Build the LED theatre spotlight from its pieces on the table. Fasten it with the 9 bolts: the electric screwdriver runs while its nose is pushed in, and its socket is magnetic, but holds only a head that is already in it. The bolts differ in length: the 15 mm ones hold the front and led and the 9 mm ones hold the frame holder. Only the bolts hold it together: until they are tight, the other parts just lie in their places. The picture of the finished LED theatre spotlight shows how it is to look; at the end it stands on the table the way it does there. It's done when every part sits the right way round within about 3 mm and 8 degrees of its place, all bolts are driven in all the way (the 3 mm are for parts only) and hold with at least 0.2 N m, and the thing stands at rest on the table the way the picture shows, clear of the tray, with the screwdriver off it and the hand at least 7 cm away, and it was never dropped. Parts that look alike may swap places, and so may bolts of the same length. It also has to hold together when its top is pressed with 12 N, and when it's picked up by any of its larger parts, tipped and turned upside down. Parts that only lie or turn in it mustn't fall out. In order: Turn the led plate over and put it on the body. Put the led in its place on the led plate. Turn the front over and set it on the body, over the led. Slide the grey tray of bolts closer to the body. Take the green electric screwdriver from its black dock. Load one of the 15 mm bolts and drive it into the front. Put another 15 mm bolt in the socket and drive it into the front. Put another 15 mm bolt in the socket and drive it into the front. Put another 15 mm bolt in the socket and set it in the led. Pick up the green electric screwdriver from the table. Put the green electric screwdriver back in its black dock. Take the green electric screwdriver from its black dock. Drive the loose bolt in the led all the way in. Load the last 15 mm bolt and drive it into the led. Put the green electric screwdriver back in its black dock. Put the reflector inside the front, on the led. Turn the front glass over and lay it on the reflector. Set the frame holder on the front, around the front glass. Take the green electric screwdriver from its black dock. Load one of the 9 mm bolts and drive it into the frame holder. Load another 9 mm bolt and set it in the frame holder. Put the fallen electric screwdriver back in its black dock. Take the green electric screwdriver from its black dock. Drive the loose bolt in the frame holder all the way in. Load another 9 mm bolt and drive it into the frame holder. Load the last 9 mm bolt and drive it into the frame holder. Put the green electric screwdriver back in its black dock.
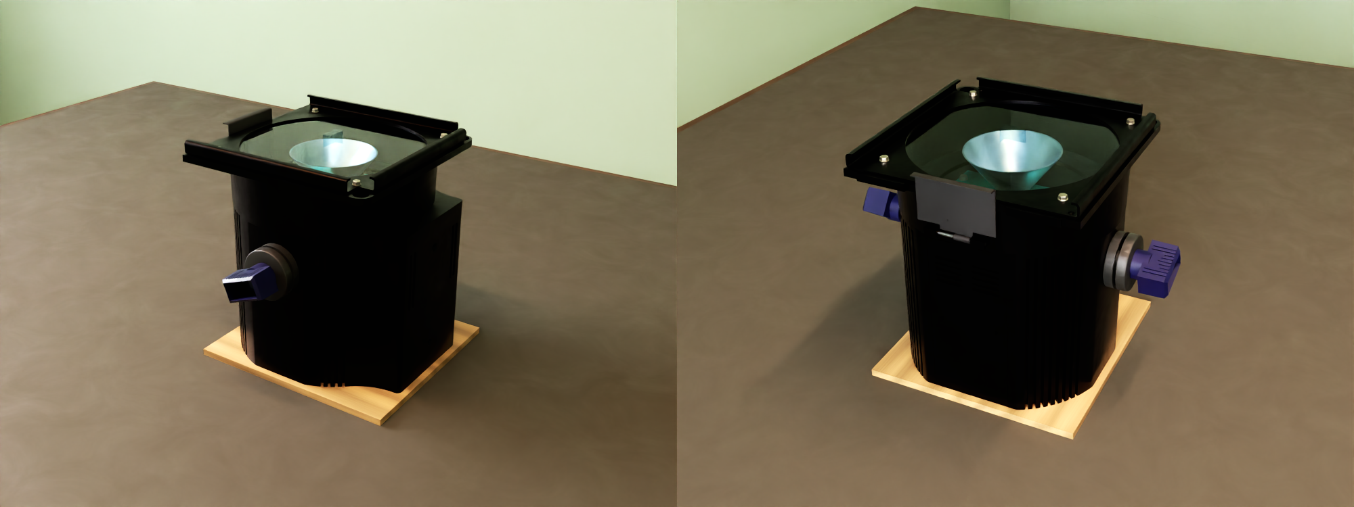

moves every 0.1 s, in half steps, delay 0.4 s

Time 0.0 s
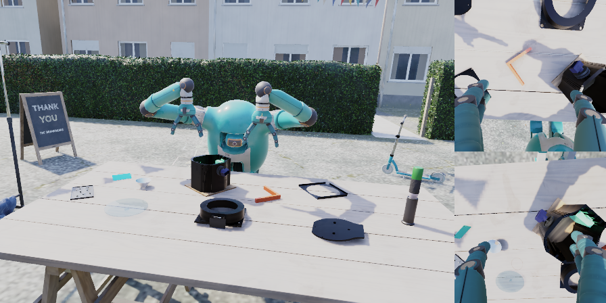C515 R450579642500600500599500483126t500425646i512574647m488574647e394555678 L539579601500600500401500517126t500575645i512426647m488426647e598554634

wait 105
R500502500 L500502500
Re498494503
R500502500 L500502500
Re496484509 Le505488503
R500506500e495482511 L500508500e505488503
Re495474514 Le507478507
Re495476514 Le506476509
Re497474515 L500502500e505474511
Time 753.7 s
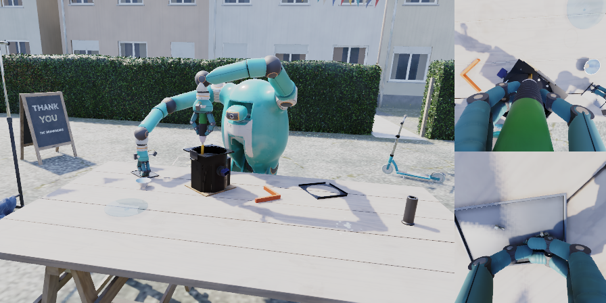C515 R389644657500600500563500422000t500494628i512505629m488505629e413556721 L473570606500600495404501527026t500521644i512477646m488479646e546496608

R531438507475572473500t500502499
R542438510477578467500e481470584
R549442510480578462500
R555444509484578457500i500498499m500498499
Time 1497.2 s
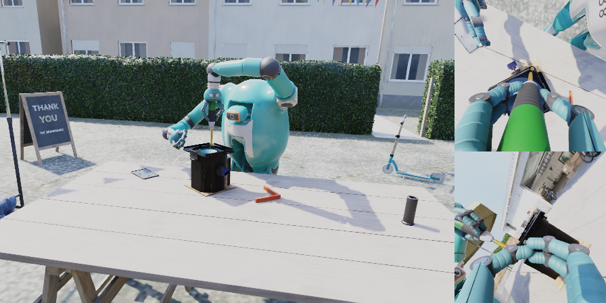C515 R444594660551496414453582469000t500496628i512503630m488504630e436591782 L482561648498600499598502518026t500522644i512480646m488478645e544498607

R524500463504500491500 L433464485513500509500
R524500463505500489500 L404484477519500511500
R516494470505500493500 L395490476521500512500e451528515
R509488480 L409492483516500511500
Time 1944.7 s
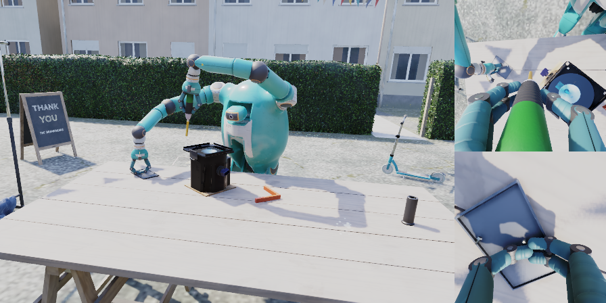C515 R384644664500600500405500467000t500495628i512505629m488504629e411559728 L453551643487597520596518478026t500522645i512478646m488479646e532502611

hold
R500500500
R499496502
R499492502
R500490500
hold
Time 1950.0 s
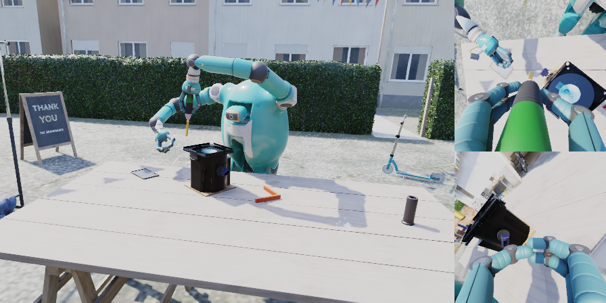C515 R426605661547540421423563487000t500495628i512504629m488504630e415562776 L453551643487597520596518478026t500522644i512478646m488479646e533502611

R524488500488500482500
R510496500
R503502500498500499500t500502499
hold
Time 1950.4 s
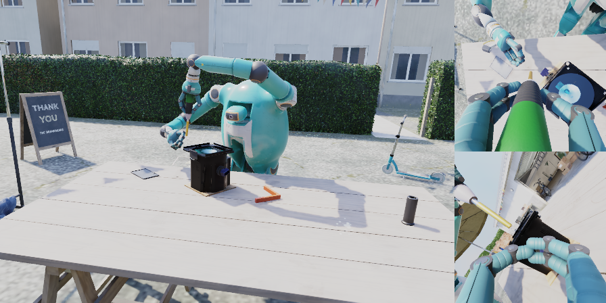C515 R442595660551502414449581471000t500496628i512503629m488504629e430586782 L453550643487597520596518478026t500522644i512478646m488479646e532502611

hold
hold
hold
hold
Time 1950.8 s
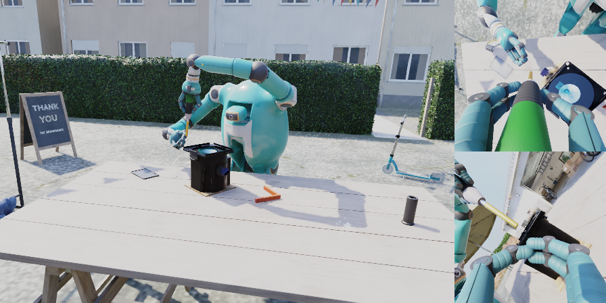C515 R444594660551496414453582468000t500496628i512503629m488504630e434591782 L453551643487597520596518478026t500522644i512478646m488479646e532502611

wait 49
R494500501500500510500
R484502501500500524500t500501499i500499500m500498499
R468506500500498546500t500502499
R454512500499496565500t500501499
R446516497500490578500t500502499
R443516497501484583500
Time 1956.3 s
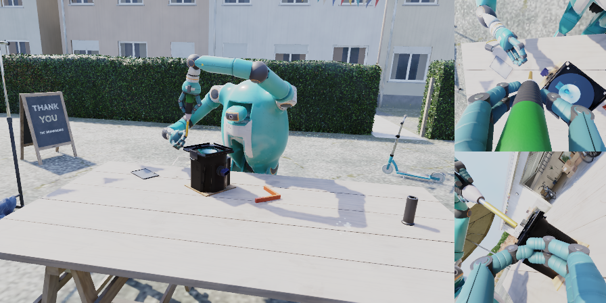C515 R443594660551499414449580468000t500496628i512503629m488504630e434590782 L453551643487597520596518478026t500522644i512478646m488479646e532502611

R441516498502478584500t500501499i500501500m500499499
R441516498503472583500t500498500i500503500m500502500
R442518496503466580500t500493501i500506501m500506501
R442518496504462578500t500495501i500504501m500504501
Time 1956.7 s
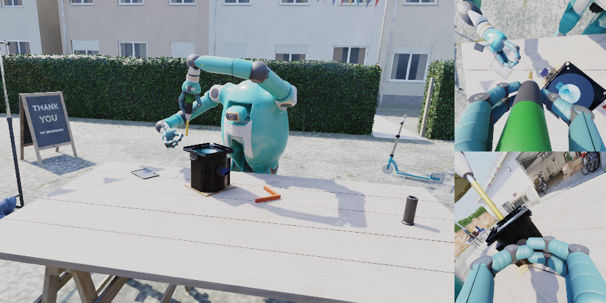C515 R433598660550524417418545464000t500496629i512503630m488504630e426582781 L453551643487597520596518478026t500522644i512478646m488479646e532502611

R442520496507456573500t500495501i500505501m500505501
R442520496510452570500t500497500m500504500
R445520496512446567500
R447518495513442565500t500498500i500502500
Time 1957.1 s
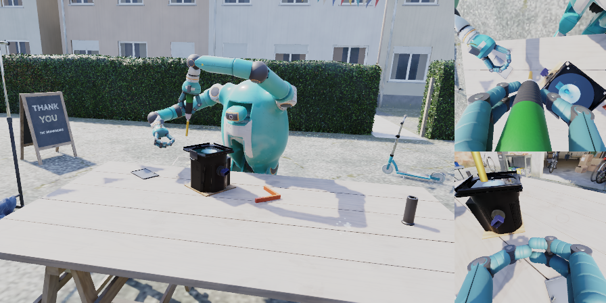C515 R420602659543555428417492444000t500492629i512507630m488507630e418571774 L453551643487597520596518478026t500522644i512478646m488479646e532502611

R446516494517438560500
R445518496520436555500m500501500
R445518496522432549500i500501500
R445520496524430546500t500499500i500501500m500501500
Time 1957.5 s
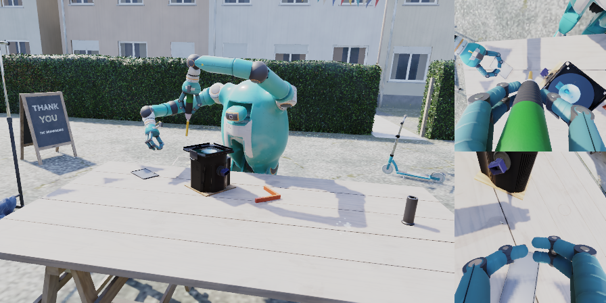C515 R407607659532579448457463418006t500488629i512511631m488511631e412565763 L453551643487597520596518478026t500522644i512478646m488479646e532502611

R444520493527428541500
R445522491529428535500
R456528494526440525500
R468536500520458516500
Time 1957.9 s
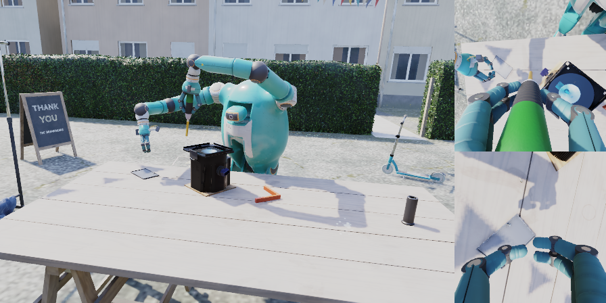C515 R395612659517595473517470406008t500487630i512512631m488512631e409559747 L453551643487597520596518478026t500522644i512478646m488479646e532502611

R483538500512476511500
R496536499
R501524498e503504495
hold
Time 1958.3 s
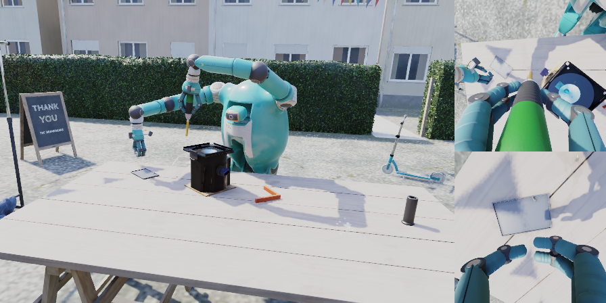C515 R383618658502600497563496423009t500486629i512512631m488512631e410556730 L453551642487597520596518478026t500522644i512478646m488479646e532502611

hold
hold
hold
hold
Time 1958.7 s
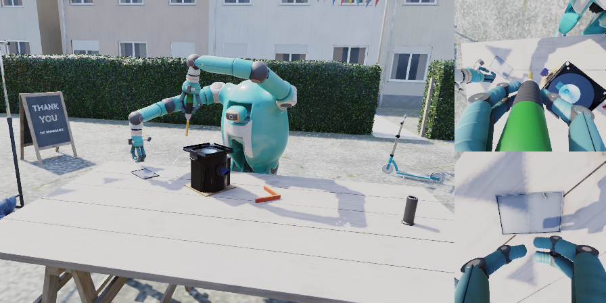C515 R382624658499600501569501427009t500486629i512512631m488512631e411558726 L453550643487597520596518478026t500522644i512478646m488479646e532502611

hold
hold
hold
hold
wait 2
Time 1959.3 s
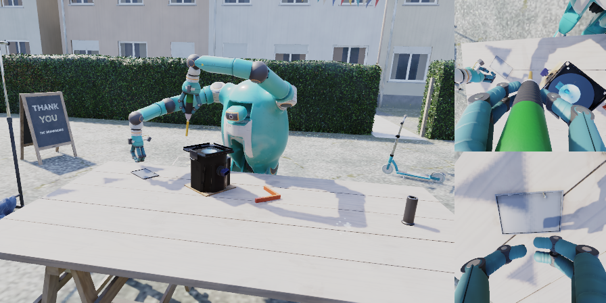C515 R382624658499600500568501427009t500486629i512512631m488512631e411557726 L453551643487597520596518478026t500522645i512478646m488479646e532502611

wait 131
Lt500480492
hold
hold
hold
hold
hold
hold
hold
hold
hold
hold
hold
hold
hold
hold
hold
hold
hold
hold
hold
hold
hold
hold
hold
hold
hold
hold
hold
hold
hold
hold
hold
hold
hold
hold
hold
hold
hold
hold
hold
hold
hold
hold
hold
hold
hold
hold
hold
hold
hold
hold
hold
hold
hold
hold
hold
hold
hold
hold
hold
hold
hold
hold
hold
hold
hold
hold
hold
hold
hold
hold
hold
hold
hold
hold
hold
hold
hold
hold
hold
hold
hold
hold
hold
hold
Li500518494
hold
Li500518493
hold
hold
hold
hold
hold
hold
hold
hold
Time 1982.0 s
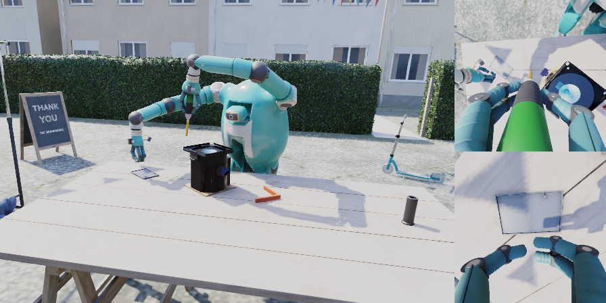C515 R382624658499600500568501427009t500486629i512512631m488512631e411557726 L453551643487597520596518478026t500522645i512478646m488479646e532502611

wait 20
R510500500
R526498498501500498500
R552496492
R582492484
R601488480
R609486481
R610486482
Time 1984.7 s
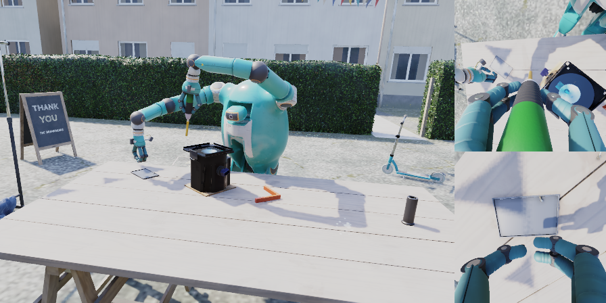C515 R386624658499600501568501427009t500486630i512512631m488512631e411557727 L453551643487597520596518478026t500522645i512478646m488479646e532502611

R609488483
R595496486
R576510489500498497500
R549524493e508512489
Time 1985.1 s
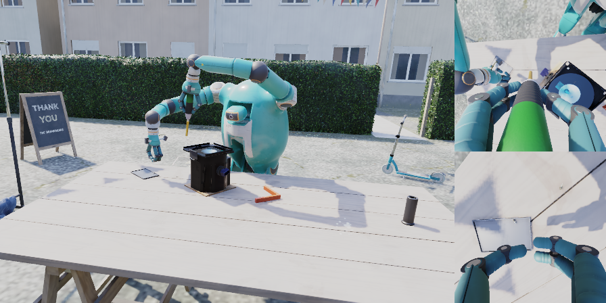C515 R408621654499600501569501427009t500486629i512512631m488512631e412559728 L453551643487597520596518478026t500522645i512478646m488479646e532502611

R521534498
R503526500
R500514500
R500502500500500500500
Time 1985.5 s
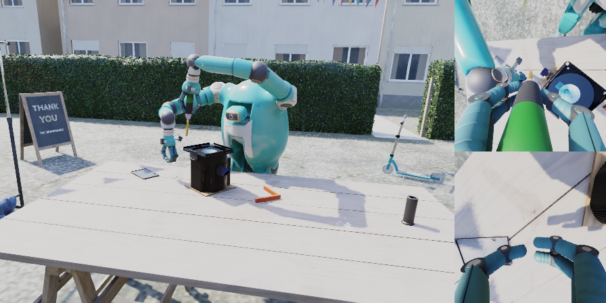C515 R425621651499600501569501428009t500486629i512512631m488512631e414562724 L453551643487597520596518478026t500522645i512478646m488479646e532502611

R502500501
hold
hold
hold
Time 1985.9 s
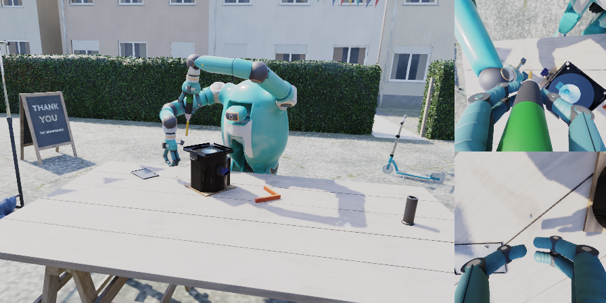C515 R428626650500600500569500428009t500486629i512512631m488512631e415564724 L453551643487597520596518478026t500522645i512478646m488479646e532502611

hold
hold
hold
hold
hold
hold
Li500517494
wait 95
Lt500479491
hold
hold
hold
hold
hold
hold
hold
hold
hold
hold
hold
hold
hold
hold
hold
hold
hold
hold
hold
hold
hold
hold
hold
hold
hold
hold
hold
hold
hold
hold
hold
hold
hold
hold
hold
hold
hold
hold
hold
R502502501500484500500
R507504505500464500500
R511504508500440500500
R513506509500418500500
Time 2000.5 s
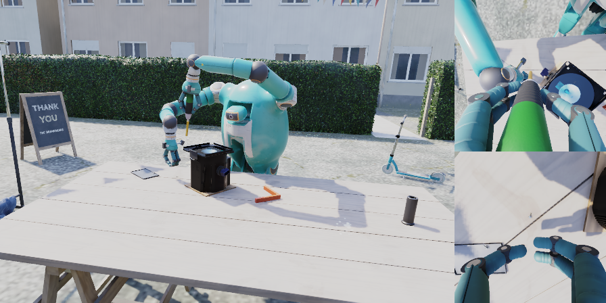C515 R428626651500600501569501428009t500486630i512512631m488512631e415564724 L453551643487597520596518478026t500522644i512478646m488479646e532502611

R515506510500408500500
R514506512500404500500
R514506512500404500500
R515508510501404498500
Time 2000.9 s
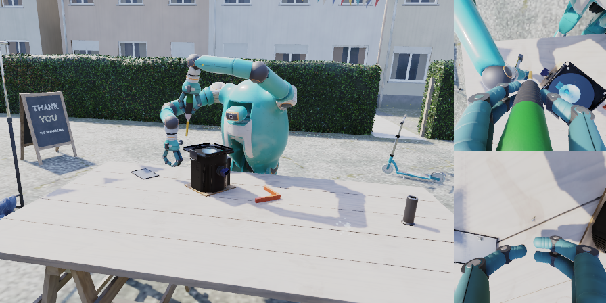C515 R429627652500600501585501448009t500486629i512512631m488512631e414564724 L453551643487597520596518478026t500522644i512478646m488479646e532502611

R515508510501404498500
R516508511500406500500
R515512510500416500500
R511520508500428500500
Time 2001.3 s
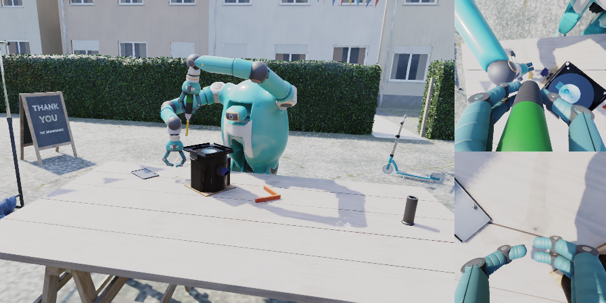C515 R433628654500600500597500525009t500486629i512512631m488512631e413562725 L453551643487597520596518478026t500522644i512478646m488479646e532502611

R507532505500452500500
R503544502500476500500
R502546501500490500500
R502536501
